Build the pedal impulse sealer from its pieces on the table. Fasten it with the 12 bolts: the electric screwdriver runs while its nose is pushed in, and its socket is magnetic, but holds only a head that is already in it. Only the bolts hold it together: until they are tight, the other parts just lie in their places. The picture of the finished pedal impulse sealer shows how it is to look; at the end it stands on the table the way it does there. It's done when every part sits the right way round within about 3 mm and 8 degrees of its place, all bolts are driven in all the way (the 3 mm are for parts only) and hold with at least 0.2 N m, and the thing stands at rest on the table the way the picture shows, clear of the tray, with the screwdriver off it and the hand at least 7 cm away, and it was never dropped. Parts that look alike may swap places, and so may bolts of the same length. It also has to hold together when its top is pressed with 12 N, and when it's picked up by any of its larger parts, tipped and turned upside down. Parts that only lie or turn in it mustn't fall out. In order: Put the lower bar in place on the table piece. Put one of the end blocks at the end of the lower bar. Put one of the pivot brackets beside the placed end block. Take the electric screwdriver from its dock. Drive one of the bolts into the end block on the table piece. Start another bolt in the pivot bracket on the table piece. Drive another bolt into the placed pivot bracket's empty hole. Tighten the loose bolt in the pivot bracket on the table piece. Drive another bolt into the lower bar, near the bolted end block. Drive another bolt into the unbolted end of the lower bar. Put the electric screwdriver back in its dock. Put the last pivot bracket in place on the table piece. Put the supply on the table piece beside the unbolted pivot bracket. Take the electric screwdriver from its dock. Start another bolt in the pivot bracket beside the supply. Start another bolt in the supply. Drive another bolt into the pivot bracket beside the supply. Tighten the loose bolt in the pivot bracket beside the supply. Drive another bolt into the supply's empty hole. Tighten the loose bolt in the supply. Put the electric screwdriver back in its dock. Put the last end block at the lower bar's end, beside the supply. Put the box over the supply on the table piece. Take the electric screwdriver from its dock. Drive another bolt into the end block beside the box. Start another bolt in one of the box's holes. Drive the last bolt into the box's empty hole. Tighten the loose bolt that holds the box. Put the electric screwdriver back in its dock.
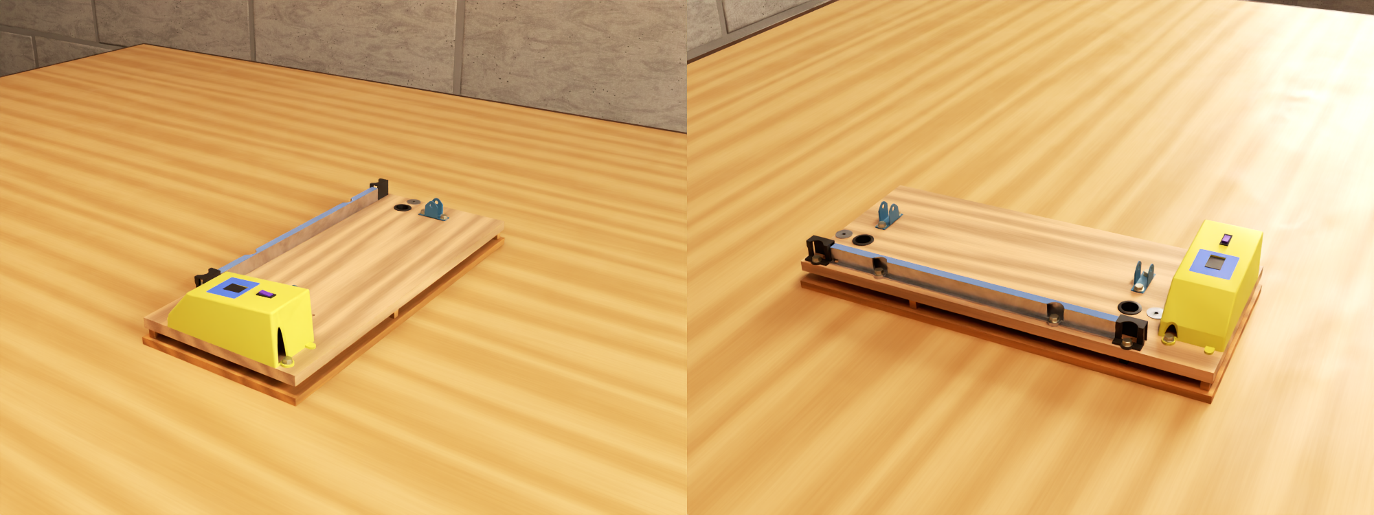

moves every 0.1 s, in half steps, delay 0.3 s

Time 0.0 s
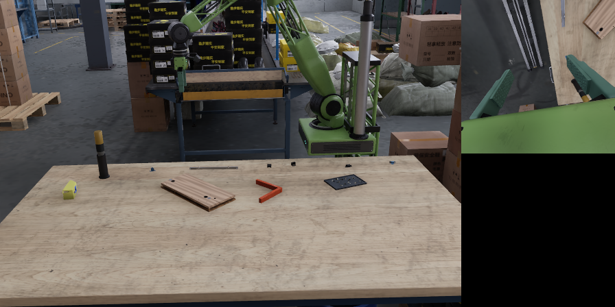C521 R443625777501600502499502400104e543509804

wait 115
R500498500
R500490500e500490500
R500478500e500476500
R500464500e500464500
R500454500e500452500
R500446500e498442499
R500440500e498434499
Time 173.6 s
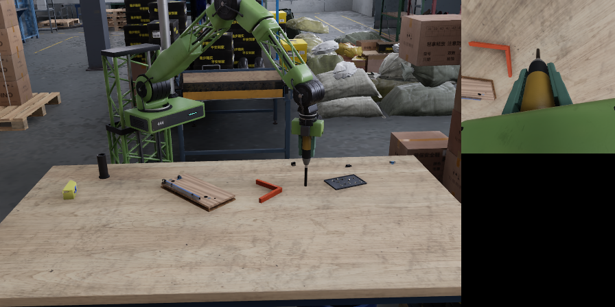C521 R572669670498600500594502466034e506529727

B488490531
B489492528
B491494524
B493496519
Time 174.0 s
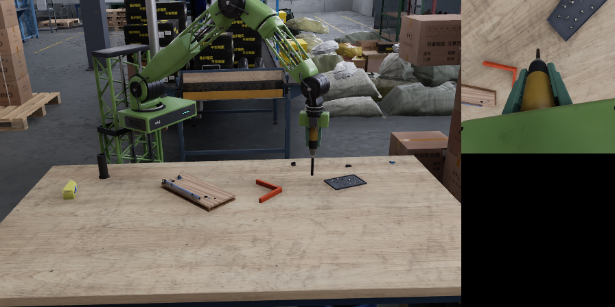C521 R580669691498600500597502477034e508529740

B495497515
B497497511
B498499507
hold
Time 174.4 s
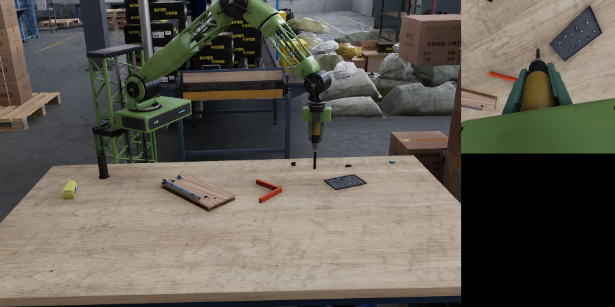C521 R585669704498600500599502483034e510529749

hold
hold
hold
hold
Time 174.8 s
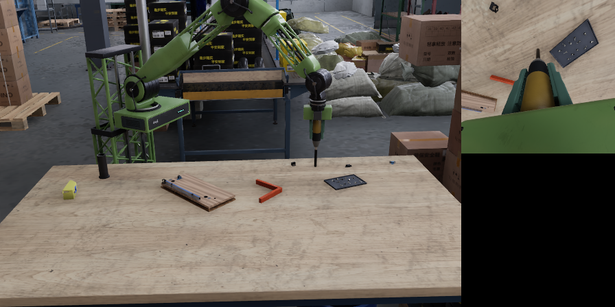C521 R586669707498600500599502484034e510529751

hold
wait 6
R500508500
R501520503
R502526504
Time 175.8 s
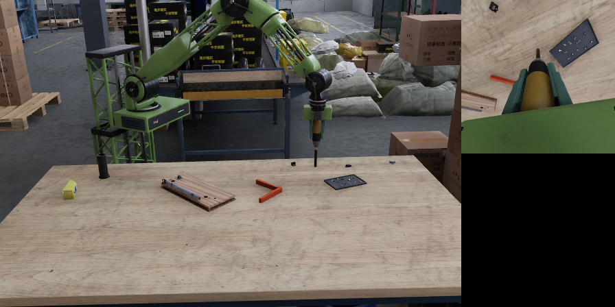C521 R586669707498600500599502484034e510529750

R502524504
R501516503
R502506501500498500500
R500498500
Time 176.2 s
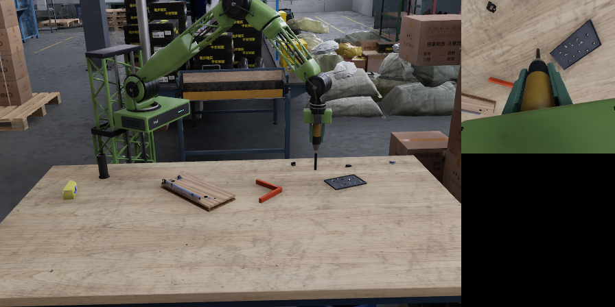C521 R586675707498600500599502484034e512532750

hold
hold
hold
hold
hold
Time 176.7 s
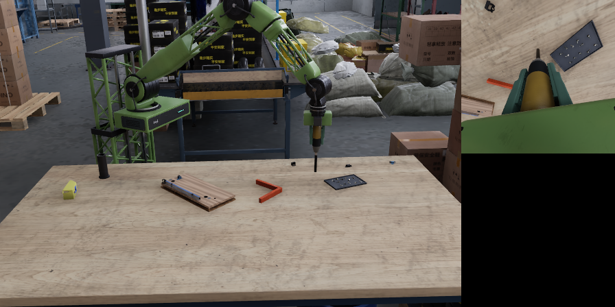C521 R586675707498600500599502485034e512532750

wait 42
R501492498500502500500
R502482494501504498500
R503484488505510496500
R504496483508518491500
R504506483513524487500
R503504485515526486500
R503504488516528484500
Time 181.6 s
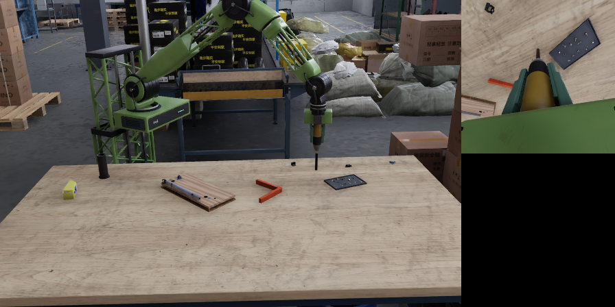C521 R587673706501600502598500479034e511532747

R505506489516530484500
R503506485515528486500
R505506486515528486500
R502506487516528484500
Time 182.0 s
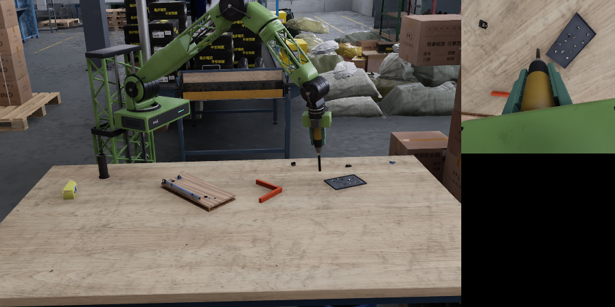C521 R588675703515598513589492456034e508533741

R502506487516528484500
R502506487516528484500
R503506488515528486500
R503506488515528486500
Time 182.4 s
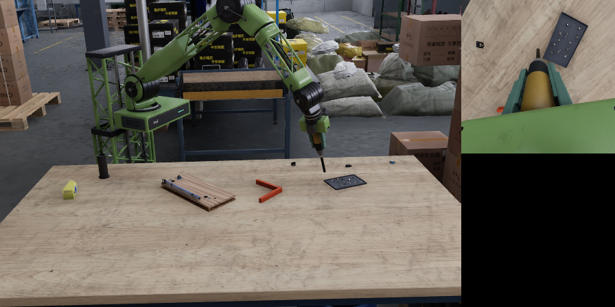C521 R588677700529594520577489437034e505534736

R503506488516528484500
R503506485516530484500
R502506487515530486500
R504508491515528486500
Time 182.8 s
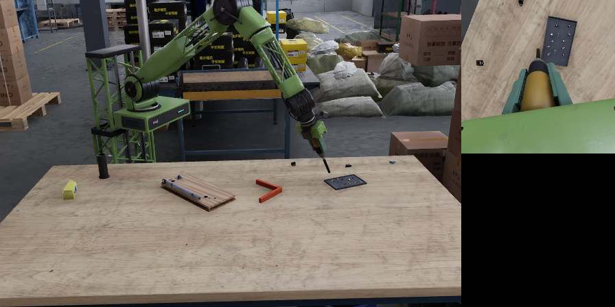C521 R589679698542588522562490423034e502535731

R502510489515528486500
R502508487515526486500
R501506488515526486500
R502508489512524486500
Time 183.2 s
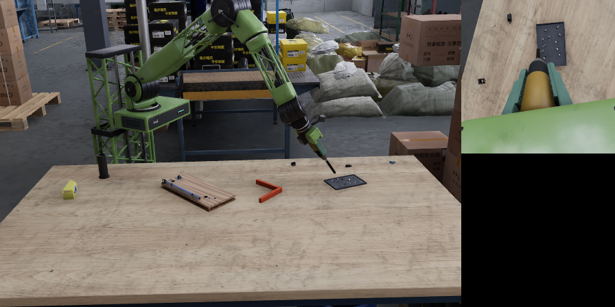C521 R590681696556580521542493410034e501537727

R502510489510518490500
R502512489507512493500
R501514491503508495500
R501512496501504498500
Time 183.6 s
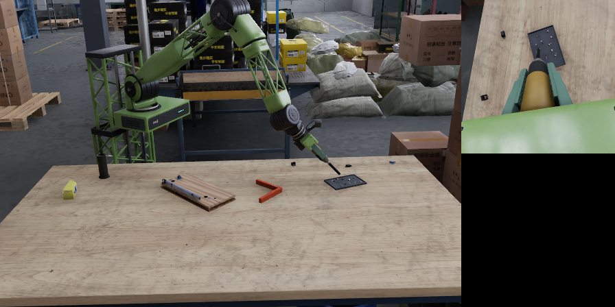C521 R591683693567572516524500403034e500540724

hold
hold
hold
hold
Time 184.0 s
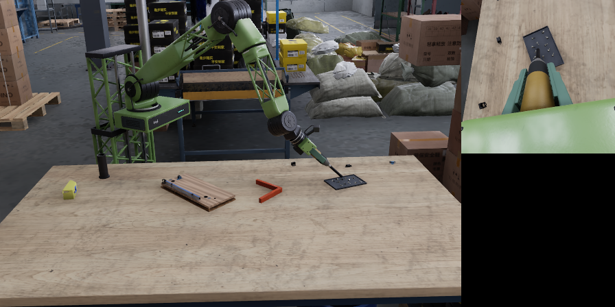C521 R591686692570570515519501402034e501542722

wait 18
R503498499500498500500
R507500497500496500500
R512500496500494500500
R517500497500492500500
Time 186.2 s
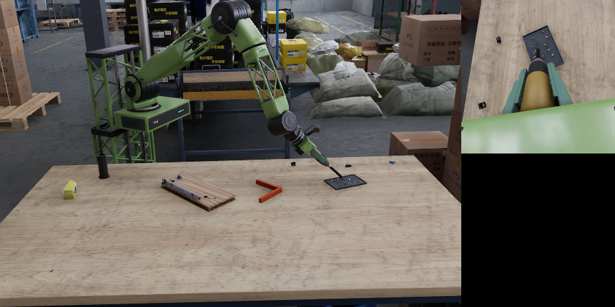C521 R592686692570570515520501402034e501542722

R518500498500492500500
R519500496498494499500
R516502498498496499500
R512504501501498498500
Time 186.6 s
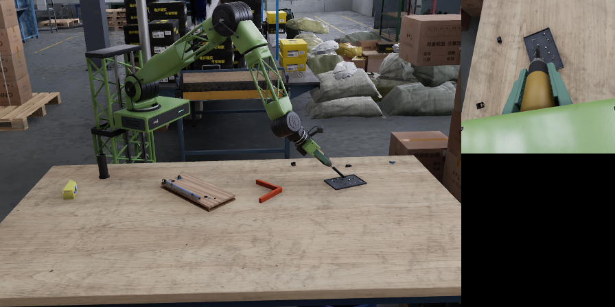C521 R595686691568570519525502403034e502545722

R509506501
R506504502
R503502502
R502502501
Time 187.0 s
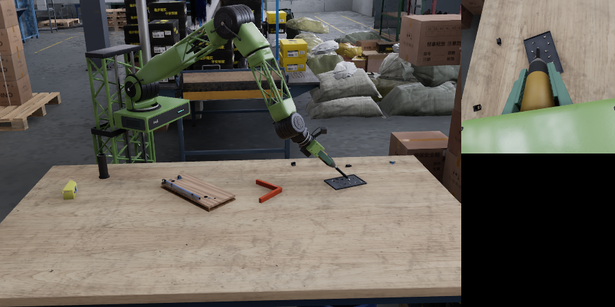C521 R598688691569570520527501404034e504547721

R504504501
R504504501
R503504499
R503502499
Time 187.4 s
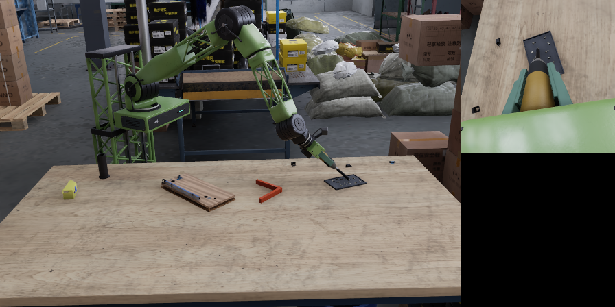C521 R599689691569570520527501404034e505548721

R502502501
hold
hold
R500498500
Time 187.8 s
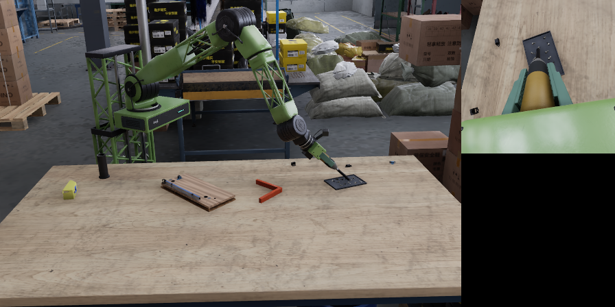C521 R600690691569570520527501404034e505549721

R500498500499498502500
hold
R500500500500500500500
R500502500
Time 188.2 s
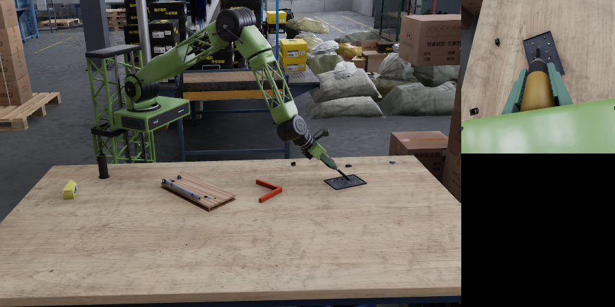C521 R600690691568570520528501404034e505549721

R502502501
hold
R500502500
hold
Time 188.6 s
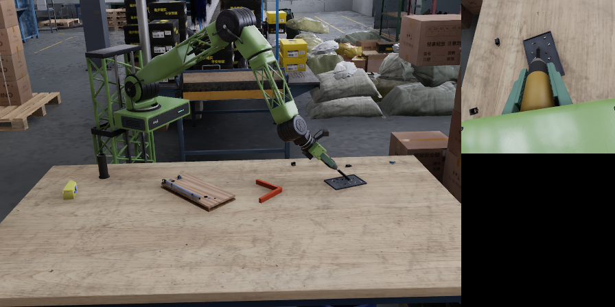C521 R600690691569570521528501404034e505550721

hold
hold
hold
R502502501
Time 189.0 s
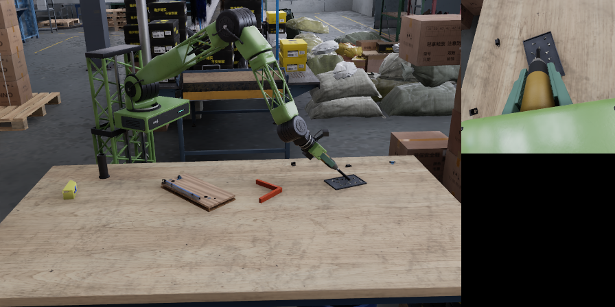C521 R600690691569569521528501404034e505550721

R507502500
R514504500
R516504501
R514502500
R514502500
R516502501
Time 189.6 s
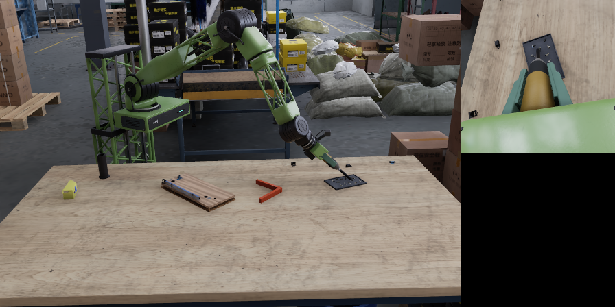C521 R603690692569569521528501404034e507551721

R516502501
R514502500
R514502500
R512502501
